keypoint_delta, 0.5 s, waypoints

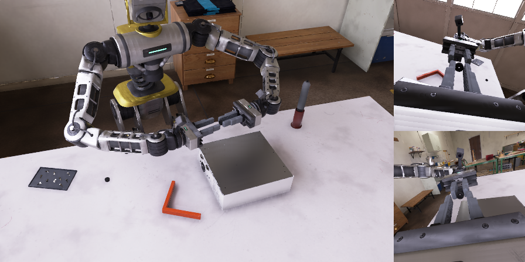R 58 723 883, 87 0 49, 49 1 -87, 29. L 94 726 903, -88 0 -48, -48 0 88, 17. Base. Camera 1710, 0 65 76, 100 0 0

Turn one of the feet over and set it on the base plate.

R516501509 L500500500505501493496501507
